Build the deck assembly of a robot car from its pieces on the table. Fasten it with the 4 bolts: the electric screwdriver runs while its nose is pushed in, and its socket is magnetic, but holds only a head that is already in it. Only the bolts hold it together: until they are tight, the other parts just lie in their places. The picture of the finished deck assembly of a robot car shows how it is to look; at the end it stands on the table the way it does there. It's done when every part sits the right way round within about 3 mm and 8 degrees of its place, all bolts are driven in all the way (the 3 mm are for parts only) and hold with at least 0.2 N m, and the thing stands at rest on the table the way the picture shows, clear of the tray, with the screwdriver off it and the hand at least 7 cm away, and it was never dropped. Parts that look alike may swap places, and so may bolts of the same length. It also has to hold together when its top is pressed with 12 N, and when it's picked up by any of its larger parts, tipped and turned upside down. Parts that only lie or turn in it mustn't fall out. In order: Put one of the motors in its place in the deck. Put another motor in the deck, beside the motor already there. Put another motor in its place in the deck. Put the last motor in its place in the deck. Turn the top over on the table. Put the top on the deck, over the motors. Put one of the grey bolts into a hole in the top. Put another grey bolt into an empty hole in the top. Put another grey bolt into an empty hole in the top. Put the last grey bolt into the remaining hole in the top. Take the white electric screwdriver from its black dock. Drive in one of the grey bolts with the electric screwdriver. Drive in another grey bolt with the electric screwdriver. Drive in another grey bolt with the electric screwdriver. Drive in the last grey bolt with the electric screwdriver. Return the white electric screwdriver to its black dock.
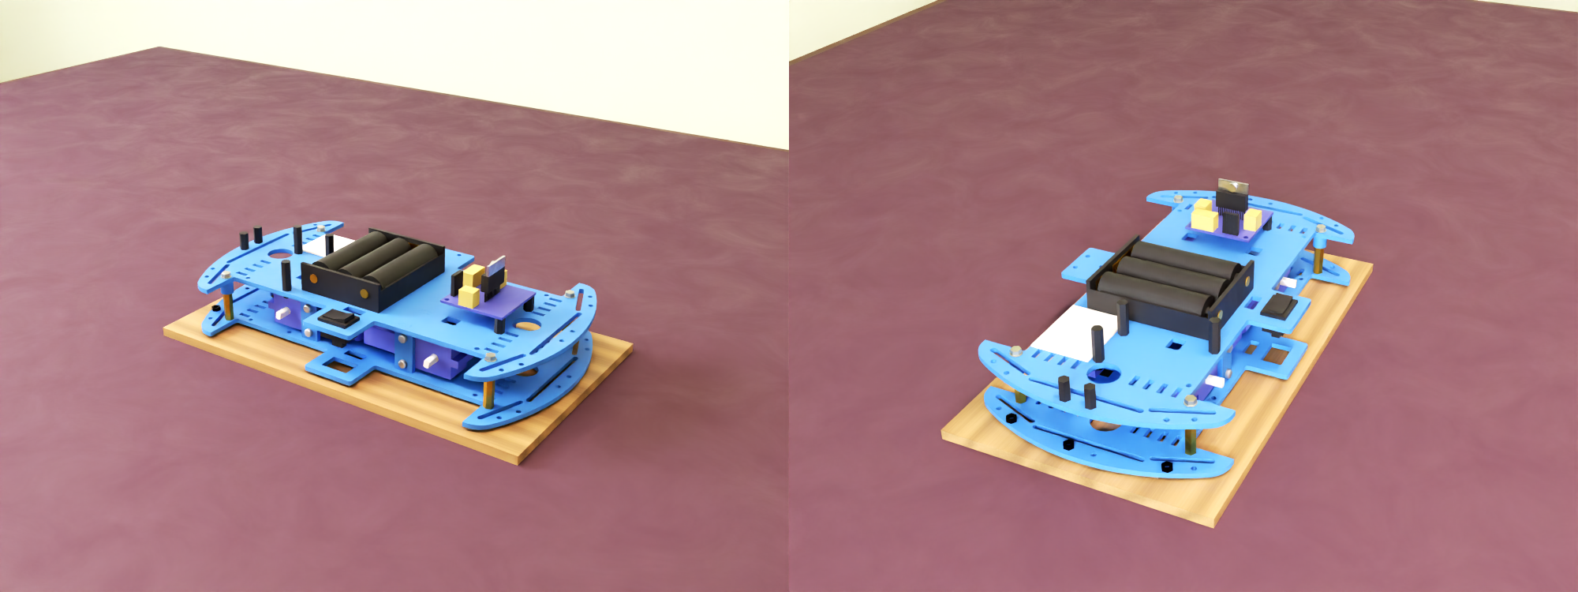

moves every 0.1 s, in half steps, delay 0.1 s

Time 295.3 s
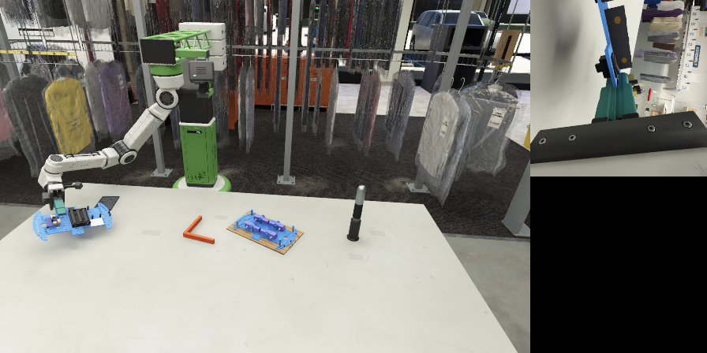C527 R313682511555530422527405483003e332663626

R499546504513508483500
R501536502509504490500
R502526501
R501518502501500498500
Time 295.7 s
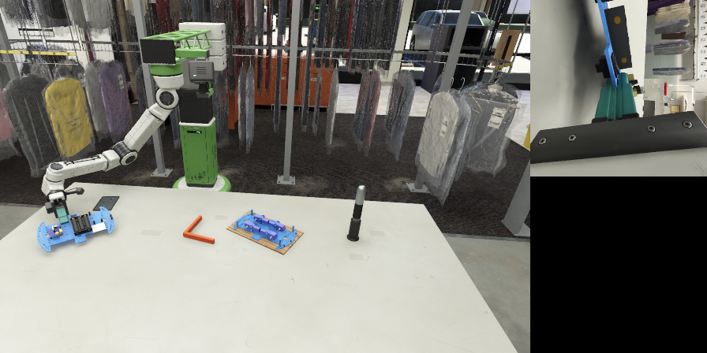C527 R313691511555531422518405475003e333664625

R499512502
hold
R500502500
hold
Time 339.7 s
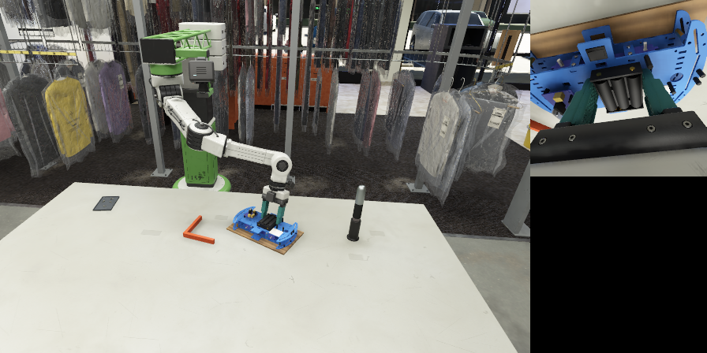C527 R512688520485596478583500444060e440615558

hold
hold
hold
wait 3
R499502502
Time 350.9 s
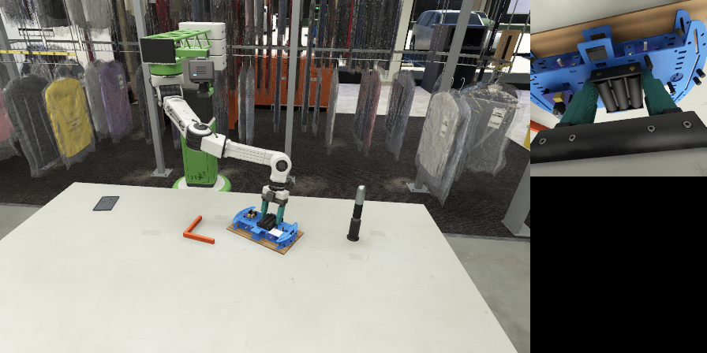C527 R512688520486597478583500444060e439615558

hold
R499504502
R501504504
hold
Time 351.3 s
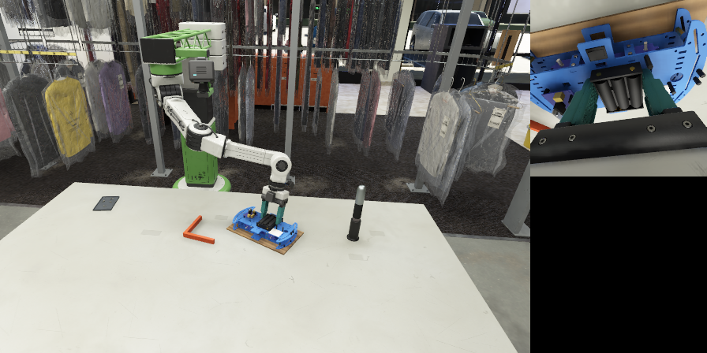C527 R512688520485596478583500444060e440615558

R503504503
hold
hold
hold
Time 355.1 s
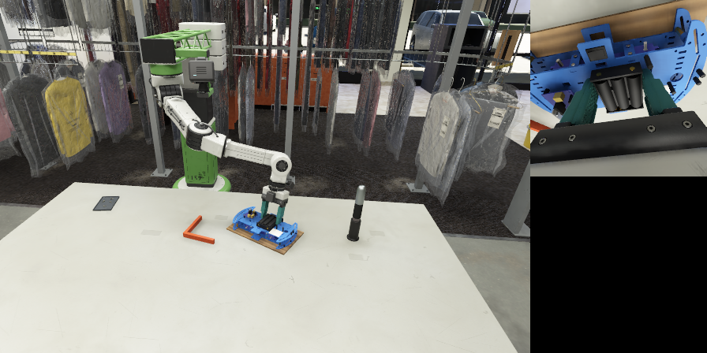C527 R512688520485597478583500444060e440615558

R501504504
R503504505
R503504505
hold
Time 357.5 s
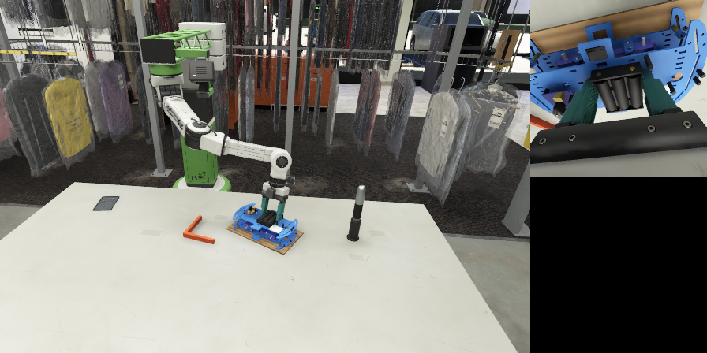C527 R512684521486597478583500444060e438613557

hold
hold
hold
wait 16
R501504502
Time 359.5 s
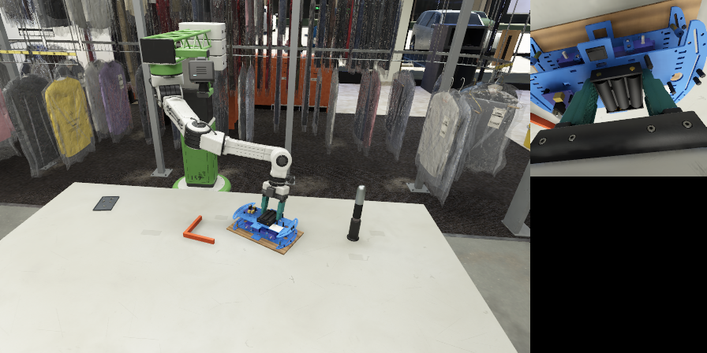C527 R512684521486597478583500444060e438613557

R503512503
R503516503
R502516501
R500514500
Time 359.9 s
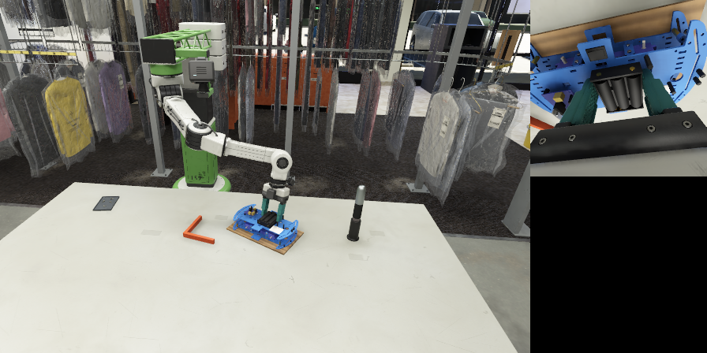C527 R512687521486597478583500444060e440615558

R500512500
R501508502
R501506502
hold
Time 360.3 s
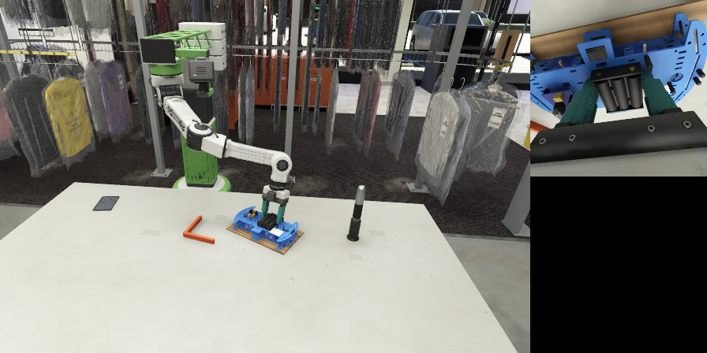C527 R512688521486597478583500444060e440616559

R499506502
R498506499e501496498
R497506497
R495506494
hold
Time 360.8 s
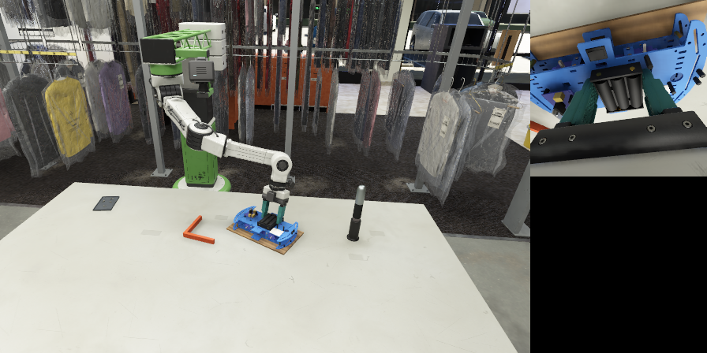C527 R512688521486597478583500444060e440615558

R495504496
hold
hold
R499504502
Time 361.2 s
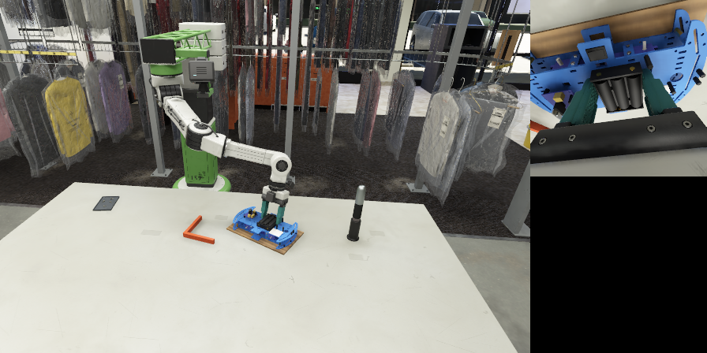C527 R512688520486597478583500444060e440615558

R501504502
R501504504
R502504507
R503506509
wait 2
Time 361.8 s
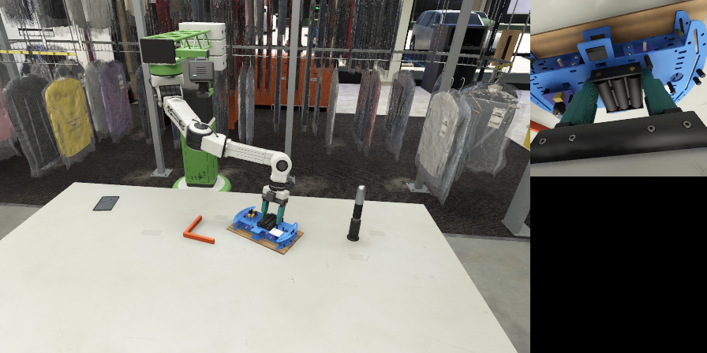C527 R512688521486597478583500444060e440615558

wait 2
R498504501
R496504499
R495504496
R495504494
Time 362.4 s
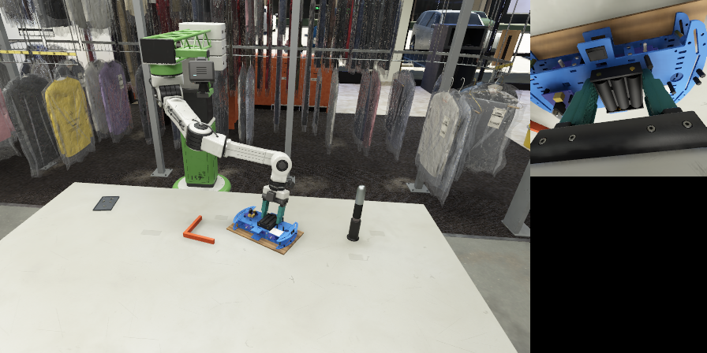C527 R512688521486597478583500444060e440615558

R495504494
hold
hold
R500504500
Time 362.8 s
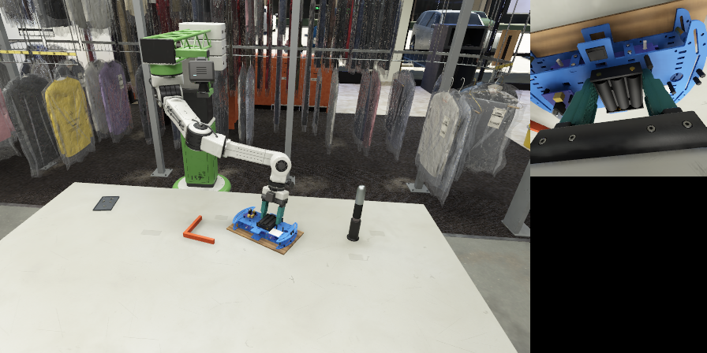C527 R512688520486597478583500444060e439615558

R501504502
R503506505
R505506506
hold
hold
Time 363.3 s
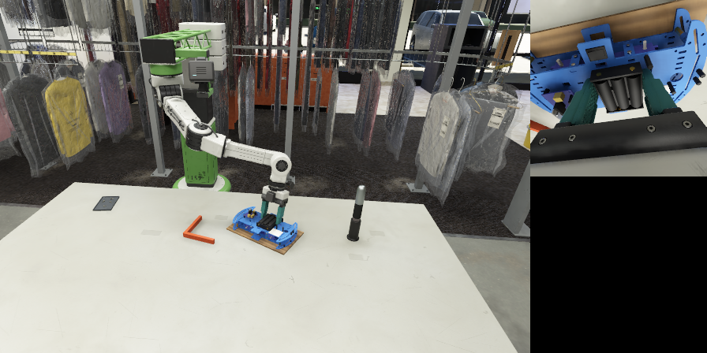C527 R512688520486597478583500444060e440615558

hold
hold
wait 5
R503506505
R502504507
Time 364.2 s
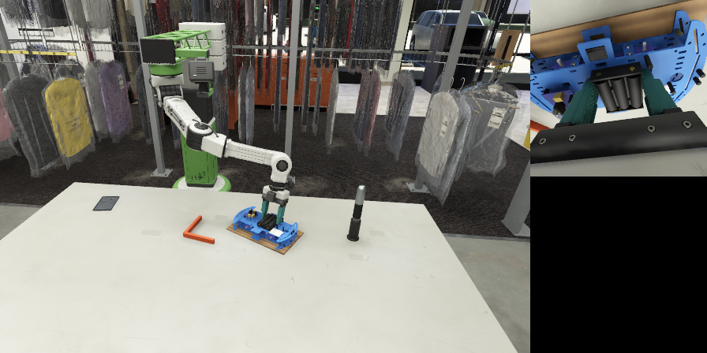C527 R512688520486597478583500444060e440615558

hold
R499504502
R498504499
R497504497
R495504496
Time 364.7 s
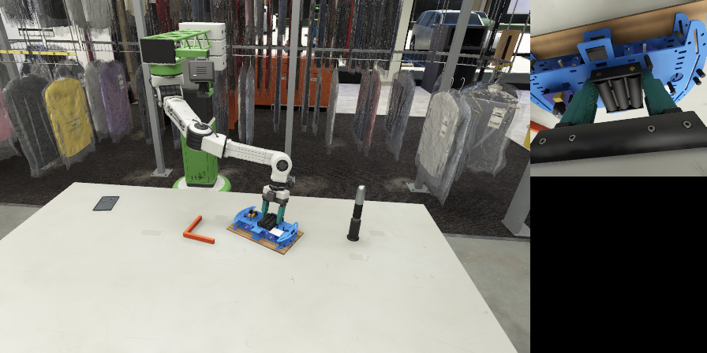C527 R512688521486597478583500444060e440615558

R495504496
R495504496
hold
hold
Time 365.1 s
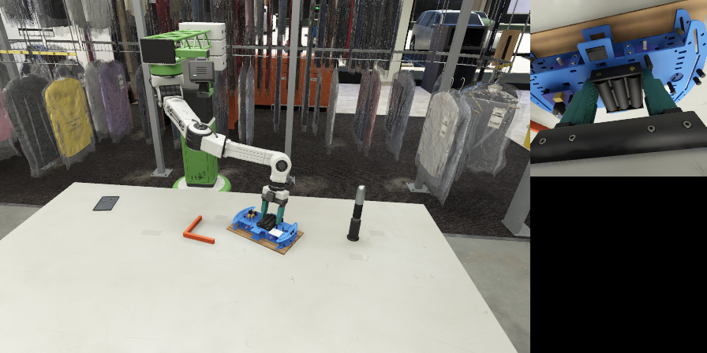C527 R512688520486597478583500444060e439615558

R499504502
R501504504
R500504506
R502504507
R502504507
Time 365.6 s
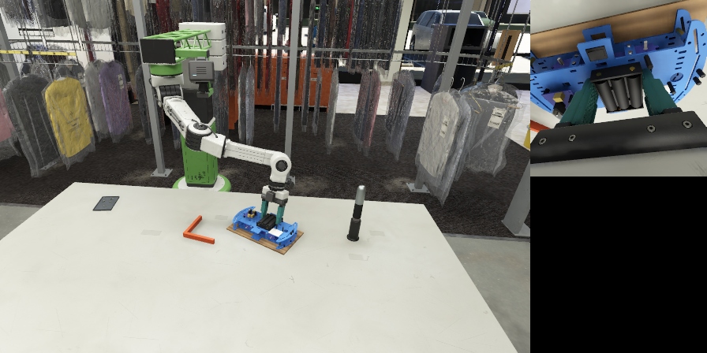C527 R512688521486597478583500444060e439615558

hold
R503504505
R501504502
R500504500
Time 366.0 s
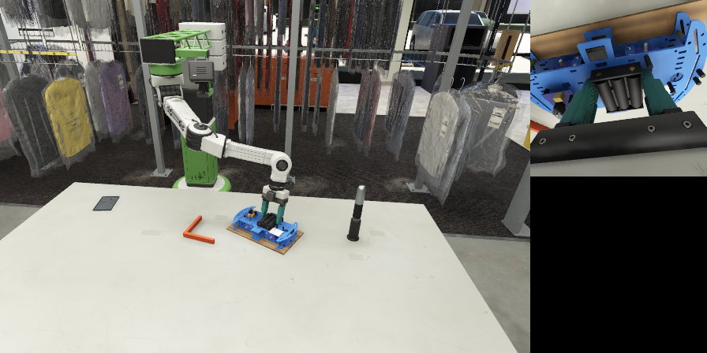C527 R512688521486597478583500444060e440615558

hold
R497504497
R495504494
hold
R497504497
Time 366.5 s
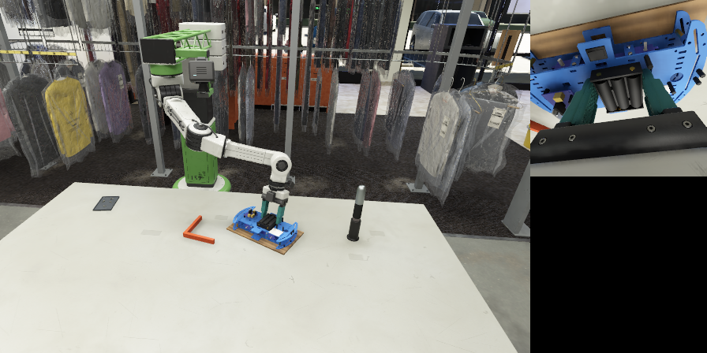C527 R512689520486597478583500444060e439616558

R497498495
hold
R499500498
R500500500
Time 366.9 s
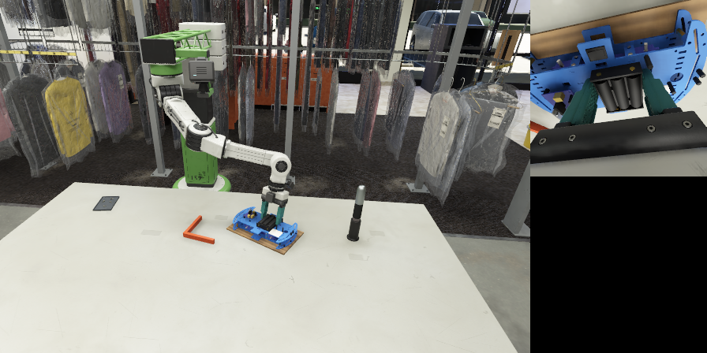C527 R512689520486597479583500444060e439616558

R502500501
hold
hold
R502498501
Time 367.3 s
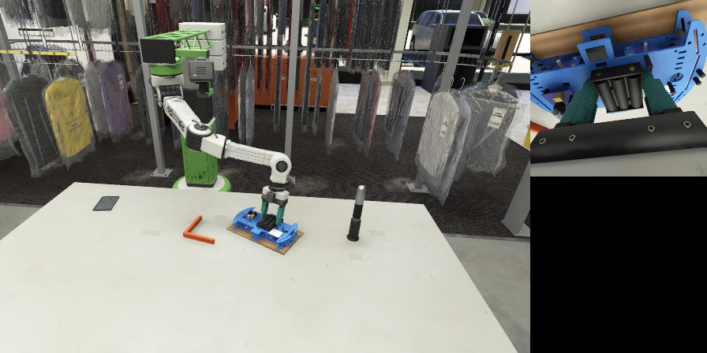C527 R512689520486597478583500444060e440616558

hold
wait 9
R501498502
hold
hold
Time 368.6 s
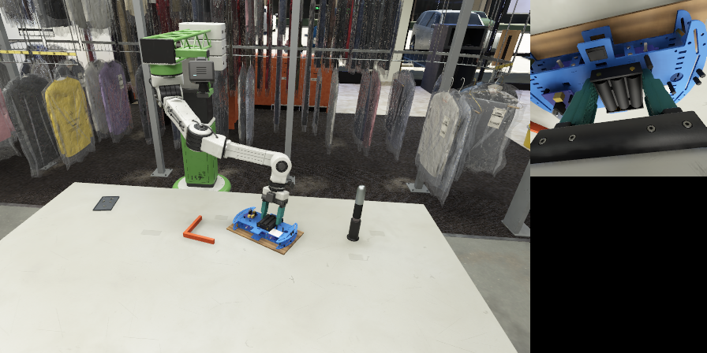C527 R512689521486597478583500444060e440616558

R500498500
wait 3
R500498500500500500514
R500498500500500500507
hold
hold
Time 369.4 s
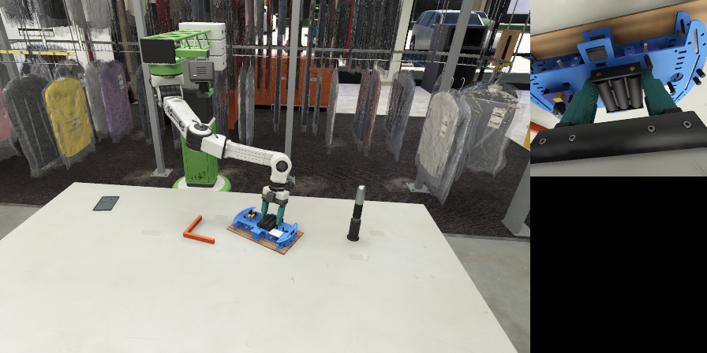C527 R512689520486597478583500444066e440616558

hold
hold
hold
R499496502
R501490502
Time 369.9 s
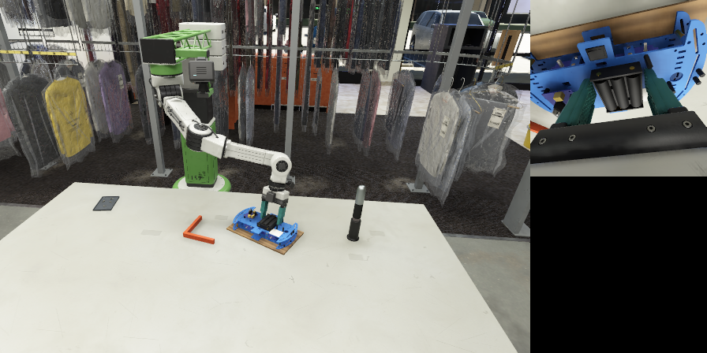C527 R512689521486597478583500444067e440616558

R503478505e500482494
R502468507
R502458507
R503454505
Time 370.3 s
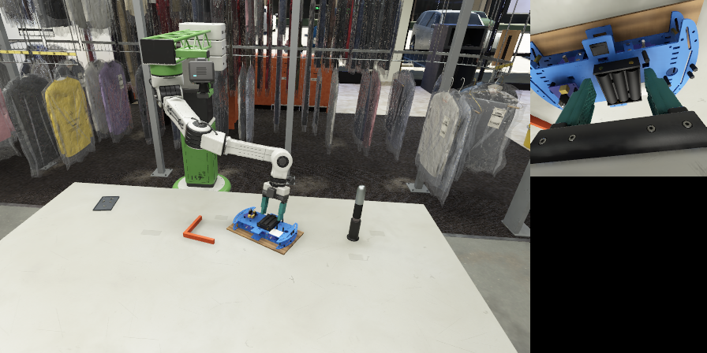C527 R513682522486597478583500444067e439612557

R501460502
R499470502
R499482502
hold
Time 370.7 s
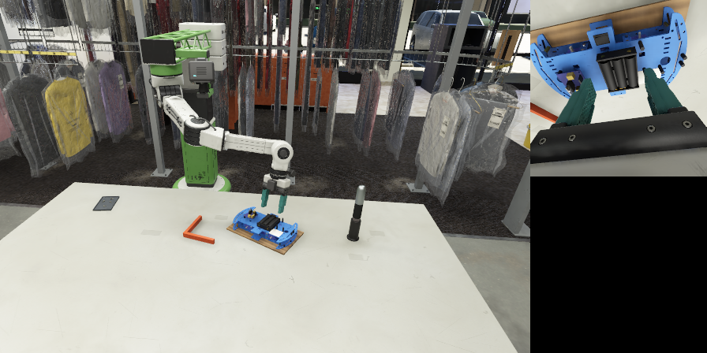C527 R513676522486597478583500444067e438609556

hold
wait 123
R494500498
R485498495
R469498493502502499500
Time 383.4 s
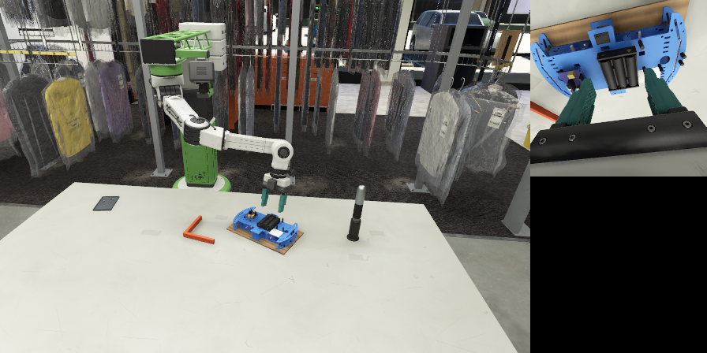C527 R511676522486597478583500444067e437609555

R454498488e451494477
R438498483502500499500
R428498482504500499500
R413500482506502500500
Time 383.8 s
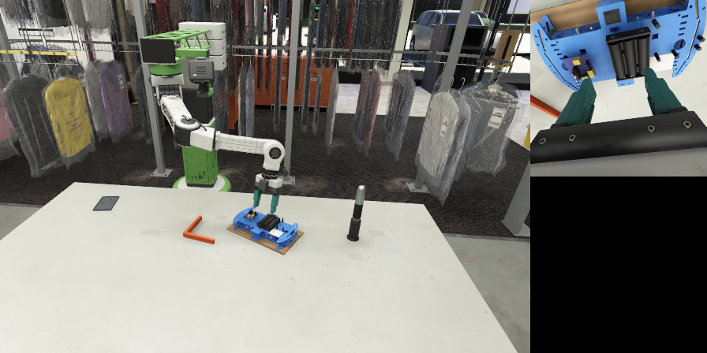C527 R501675519487597480583500444067e424609549

R403498481505502497500e401498474
R396498483505502497500
R398498486506502500500
R399502490506502500500e402502491
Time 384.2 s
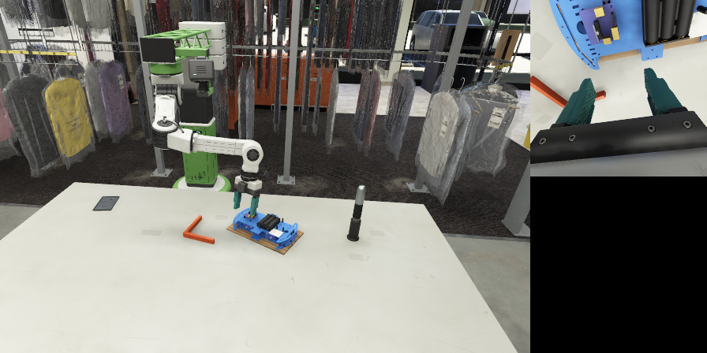C527 R481675515488598484582501443067e402609545

R396500491506502500500
R395500495506502500500
R400498499507502498500e403498510
R397498502507504498500
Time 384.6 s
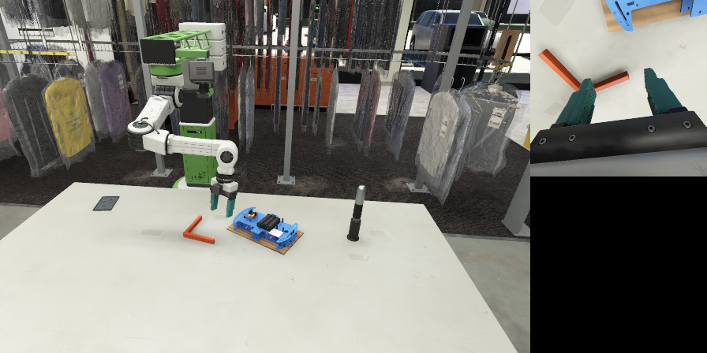C527 R456675513489599489581502442067e380609545

R394500505e402496520
R393502507505504497500
R393500509507504498500
R393500513507504498500e409496539
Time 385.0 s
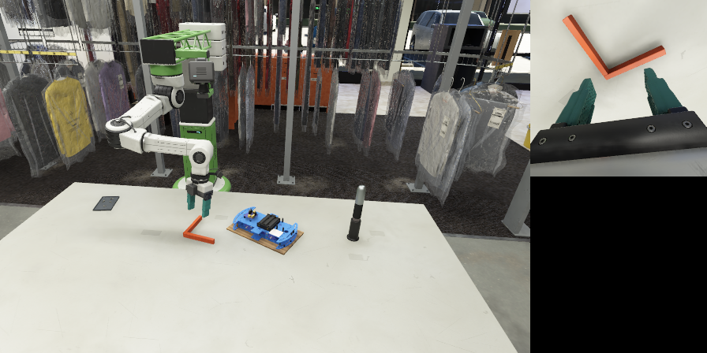C527 R436675514490599492580503440067e359610551

R394502518507504498500
R395502520507504498500
R397504521507504498500e417498552
R397500523507504498500
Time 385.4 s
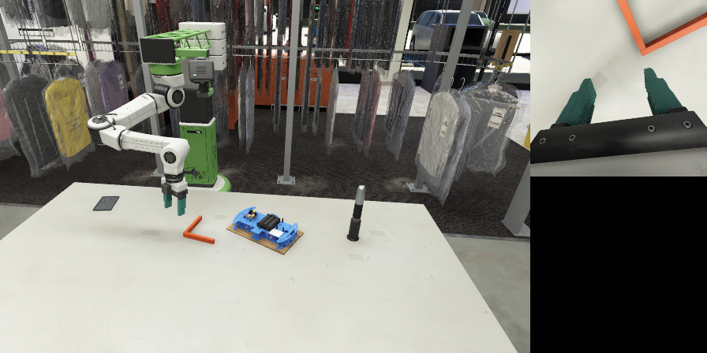C527 R411676518492600498578504438067e340609561

R396500527507504496500
R399502528507506496500e427494568
R401506528506506495500
R402506535506506495500
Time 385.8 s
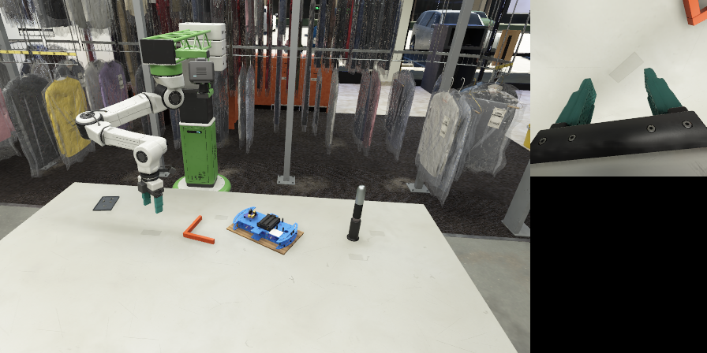C527 R391677523495600502576505435067e324609576

R400506541507506496500e441494578
R406504542507506496500
R407504543506508494500
R411504546506508494500
